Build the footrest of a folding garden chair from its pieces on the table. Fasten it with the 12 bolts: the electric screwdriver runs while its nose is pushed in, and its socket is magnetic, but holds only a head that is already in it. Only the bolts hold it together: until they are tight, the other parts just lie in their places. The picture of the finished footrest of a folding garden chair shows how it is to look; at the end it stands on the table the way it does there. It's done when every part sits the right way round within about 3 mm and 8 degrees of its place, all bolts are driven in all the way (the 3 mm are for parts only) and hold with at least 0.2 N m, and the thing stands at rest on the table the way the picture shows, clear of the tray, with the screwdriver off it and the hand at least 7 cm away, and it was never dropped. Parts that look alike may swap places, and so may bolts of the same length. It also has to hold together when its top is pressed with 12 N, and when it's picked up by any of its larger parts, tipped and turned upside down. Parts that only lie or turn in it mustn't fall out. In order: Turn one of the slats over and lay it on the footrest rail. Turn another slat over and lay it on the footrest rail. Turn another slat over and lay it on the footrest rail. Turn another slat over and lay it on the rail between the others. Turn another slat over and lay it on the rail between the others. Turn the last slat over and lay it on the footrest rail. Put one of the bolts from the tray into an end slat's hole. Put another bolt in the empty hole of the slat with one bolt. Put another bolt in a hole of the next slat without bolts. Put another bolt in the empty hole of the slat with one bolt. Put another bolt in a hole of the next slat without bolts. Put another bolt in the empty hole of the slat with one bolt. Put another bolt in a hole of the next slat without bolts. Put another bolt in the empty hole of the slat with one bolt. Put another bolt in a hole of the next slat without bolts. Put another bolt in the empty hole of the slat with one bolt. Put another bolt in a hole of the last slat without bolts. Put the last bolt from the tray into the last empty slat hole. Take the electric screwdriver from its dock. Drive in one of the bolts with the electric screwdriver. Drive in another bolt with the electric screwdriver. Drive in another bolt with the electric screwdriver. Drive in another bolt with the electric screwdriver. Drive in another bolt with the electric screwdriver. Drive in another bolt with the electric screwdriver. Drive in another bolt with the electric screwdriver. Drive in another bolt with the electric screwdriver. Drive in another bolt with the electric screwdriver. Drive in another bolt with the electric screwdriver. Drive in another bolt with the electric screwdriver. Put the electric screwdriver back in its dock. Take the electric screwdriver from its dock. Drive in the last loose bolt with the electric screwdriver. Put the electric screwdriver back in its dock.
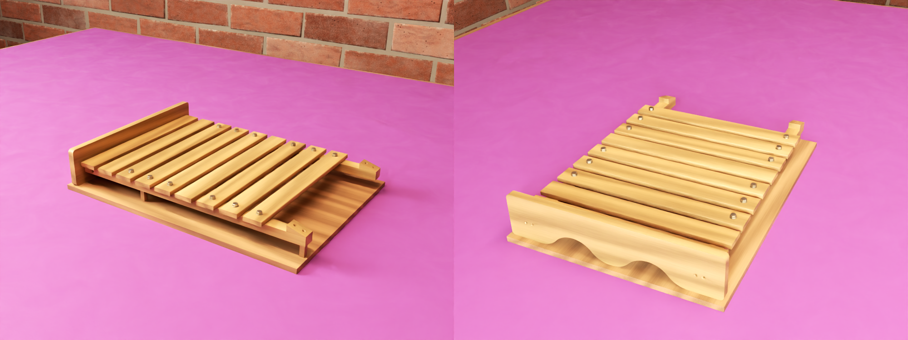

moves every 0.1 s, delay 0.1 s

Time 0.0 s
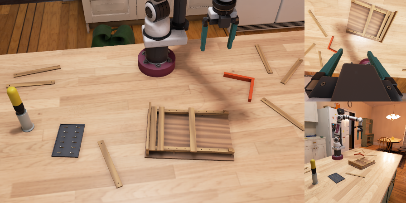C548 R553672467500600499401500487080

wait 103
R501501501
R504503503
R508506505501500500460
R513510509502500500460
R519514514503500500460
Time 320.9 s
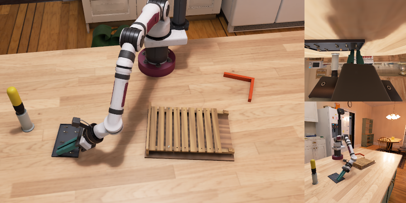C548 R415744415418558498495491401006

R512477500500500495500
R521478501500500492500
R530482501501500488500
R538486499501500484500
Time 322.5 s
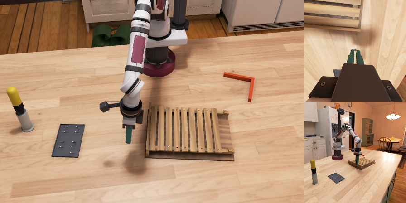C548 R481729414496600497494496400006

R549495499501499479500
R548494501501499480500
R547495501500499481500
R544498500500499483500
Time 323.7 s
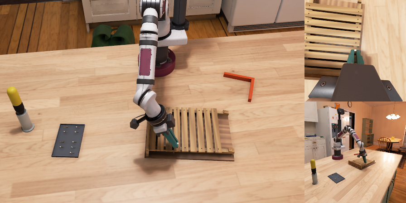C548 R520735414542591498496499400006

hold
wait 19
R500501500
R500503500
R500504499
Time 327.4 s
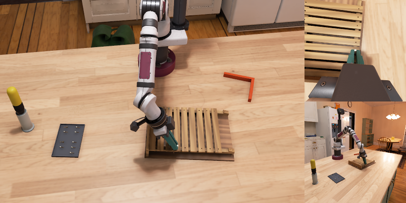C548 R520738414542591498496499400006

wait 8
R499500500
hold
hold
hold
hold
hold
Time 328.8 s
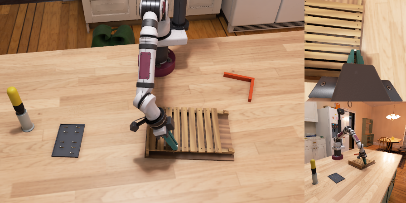C548 R520738414542591498496499400006

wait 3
R500500500500500500514
R500500500500500500505
hold
R500500500500500500496
hold
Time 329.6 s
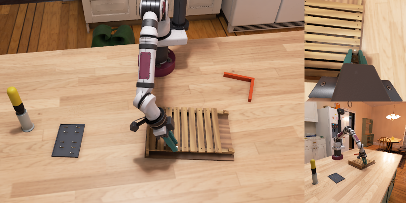C548 R520738414542591498496499400013

hold
R500499500500500500496
R500497500
R500495500
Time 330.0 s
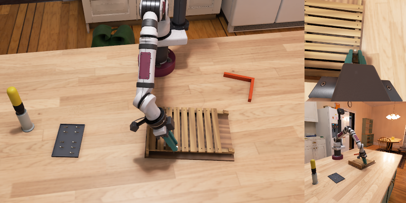C548 R520738414542591498496499400016

R499492500
R499490500
R498490500
R498493500
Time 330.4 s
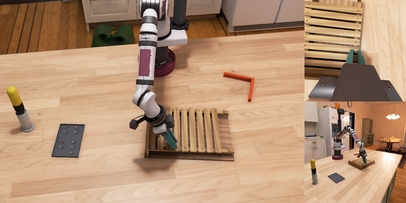C548 R519735414542591498496499400012

hold
R500499500
hold
hold
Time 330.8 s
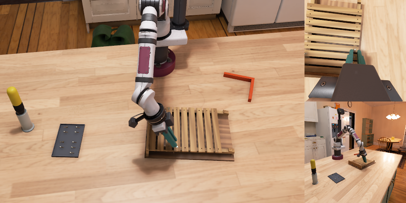C548 R519733414542591498496499400012

hold
hold
hold
hold
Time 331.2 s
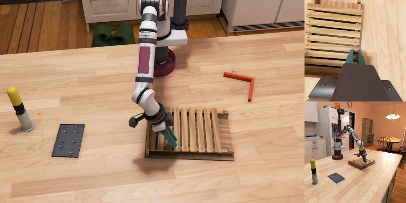C548 R519733414542591498496499400012

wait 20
R498500501
R494499502500500501500
R487497504500500503500
R478496507500500505500
R471495509501500508500
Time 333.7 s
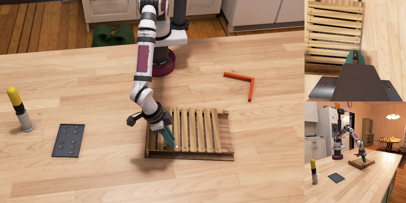C548 R516732415540591498496499400012

R467495511501500513500
R464496512501500517500
R462496512501499518500
R461496512501499519500
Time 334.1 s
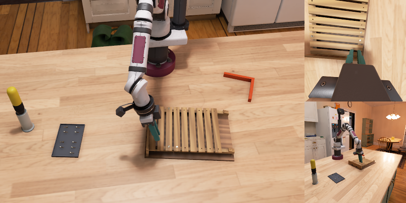C548 R502730420524597498496499400012

R460496513501500520500
R460496513501500520500
R459496513501500520500
R459498513501500520500
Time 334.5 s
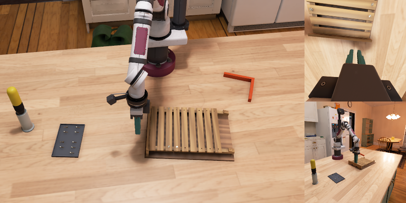C548 R484729425497600499496499400012

R460499512501499520500
R460500512501499520500
R459500513501500520500
R460501513501500520500
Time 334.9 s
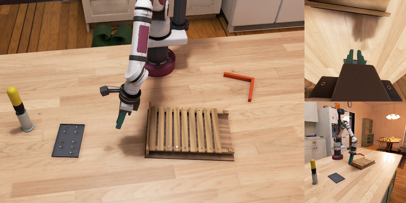C548 R467728431469595500498499400012

R461502513501500520500
R461503513501500520500
R462504512501500520500
R464506510501500519500
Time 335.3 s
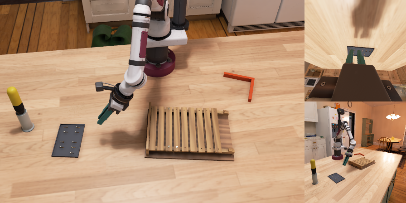C548 R449729437444583501498500400012

R465509509501500519500
R468513509500500517500
R472516508500499514500
R478517506500499509500
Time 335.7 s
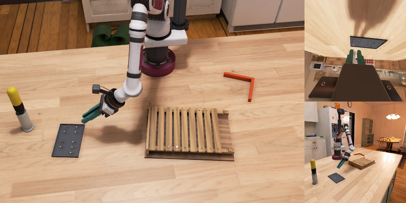C548 R434733441425566503497501400012

R483517504500500505500
R488514502500500503500
R493510501
R497505500
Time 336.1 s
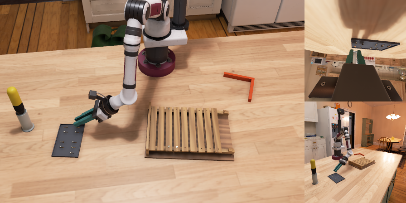C548 R426740443419559503498501400012

R499502500
hold
hold
hold
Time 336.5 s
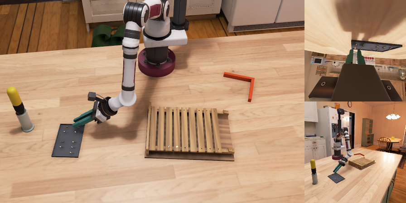C548 R425741444419558502498501400012

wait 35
R499500500
R497500500501500500500
R494501500502499500500
R488502500504498500500
R484503500505497500500
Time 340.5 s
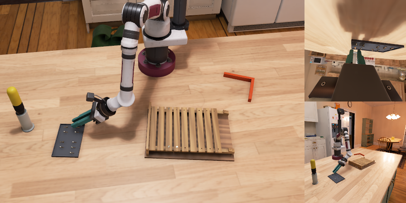C548 R423742444419558503499503400012

R484505500505498500500
R487506500504498500500
R491506500
R494505500
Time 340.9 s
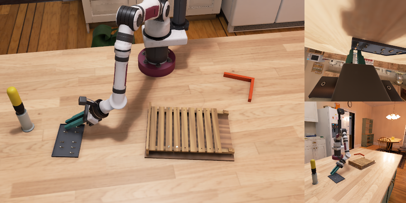C548 R417744444419558504502510401012

R497504500
R499503500500500500497
hold
hold
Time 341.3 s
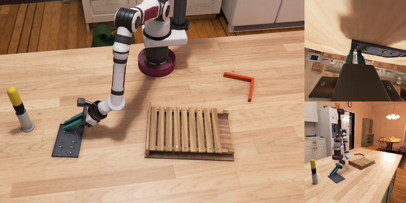C548 R416746444419558504502510401012

hold
R500501499500500500497
hold
hold
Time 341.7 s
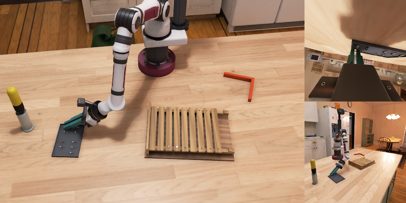C548 R416746444419558505502511401006

hold
hold
R500501500500499500506
hold
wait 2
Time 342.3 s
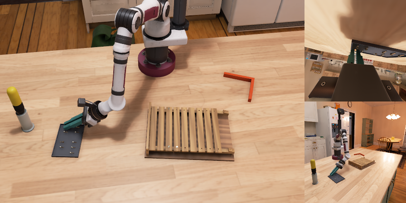C548 R416745444418558504503511401006

hold
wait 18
R500499500
R500495500
R502488501500501499500
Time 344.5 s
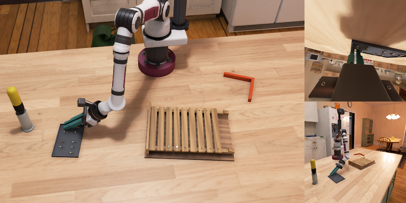C548 R416745444418558504503511401006

R505480501500501497500
R512477502500501495500
R521478503500501492500
R530483505499501488500
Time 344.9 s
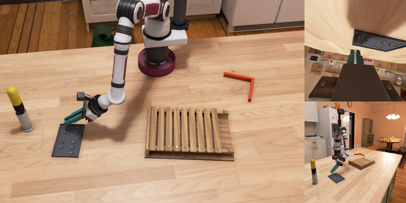C548 R418738444421561504503510401006

R538489507499502484500
R543493508500502481500
R546496508500502481500
R548497507499503480500
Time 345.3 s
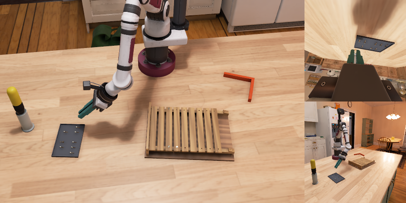C548 R434732447436577504503508400006

R548496507499503480500
R548496507499502480500
R548497506499502480500
R547498505500502480500
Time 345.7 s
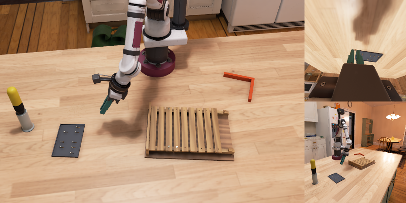C548 R455730449459591504501504400006

R547498507500502480500
R548497508499502479500
R549495507499502479500
R549495507499501480500
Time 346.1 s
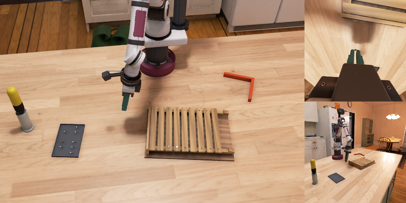C548 R476729452486599503500503400006

R550495508499501480500
R549495507499502479500
R548494506499502479500
R546495506499502481500
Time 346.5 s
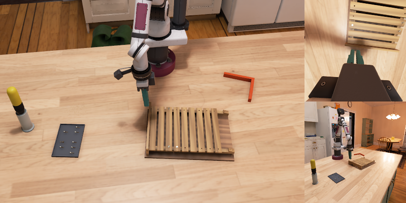C548 R497727455514599500498501400006

R544498507499501483500
R539503507499501486500
R531510505500501490500
R522516504500501493500
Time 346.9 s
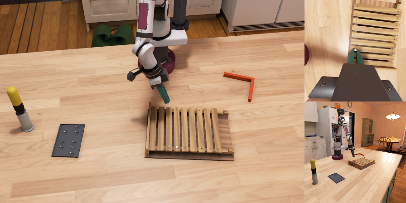C548 R516726457537593498496499400006

R512518502
R506516501
R502512500
R500507500
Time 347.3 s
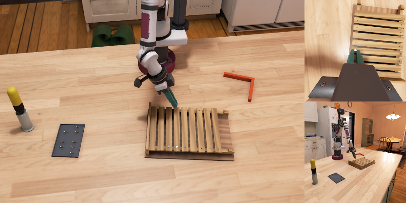C548 R522733458542591498495500400006

hold
hold
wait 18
R500501500
R500503500
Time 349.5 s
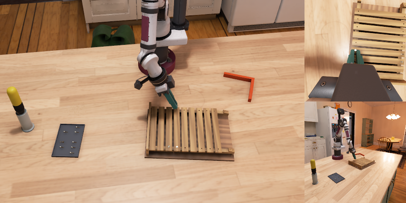C548 R522735458542591498495500400006

R500505501
R500505501
R500504500
R500503500
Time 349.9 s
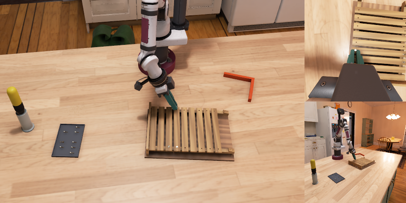C548 R522737459542591498495500400006

hold
hold
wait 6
R500502500
R500503500
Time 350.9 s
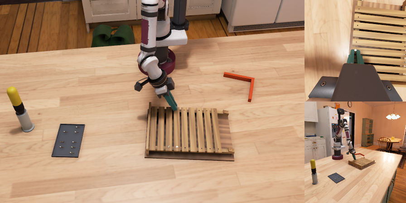C548 R522737459542591498495500400006

R500502500
hold
hold
hold
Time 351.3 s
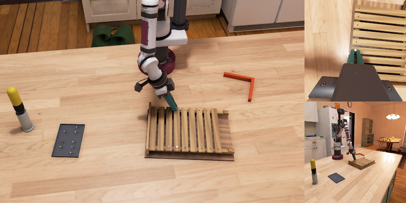C548 R522738459542591498495500400006

hold
hold
hold
hold
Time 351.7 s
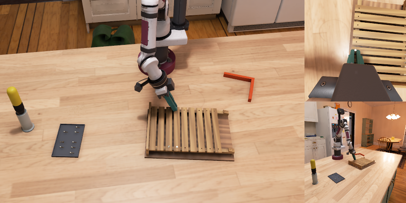C548 R522738459542591498495500400006

R500500500500500500514
R500500500500500500505
hold
hold
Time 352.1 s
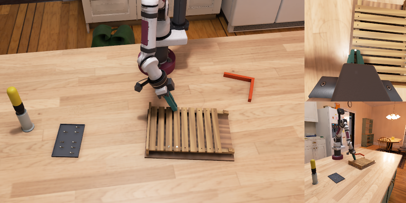C548 R522738459542591498495500400008

hold
R500498500
R500495500
R499492500
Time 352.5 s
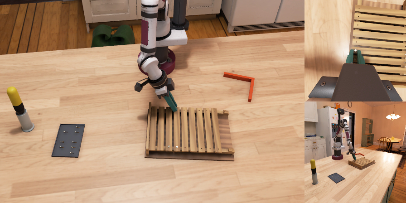C548 R522738459542591498495500400011

R499490500
R498490500
R498493500
R499496500
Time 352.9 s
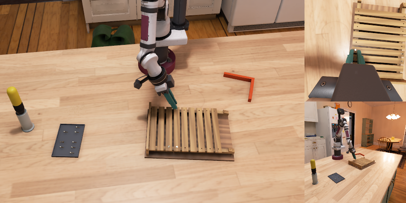C548 R522734459542591497495500400011

hold
hold
hold
hold
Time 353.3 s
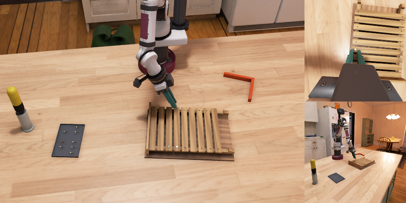C548 R521733459542591497495500400011

hold
hold
hold
hold
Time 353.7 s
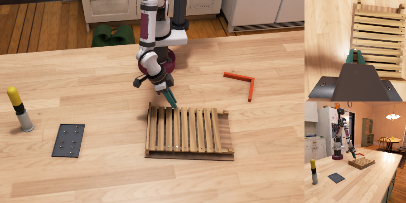C548 R521733459542591498495500400011

hold
hold
hold
hold
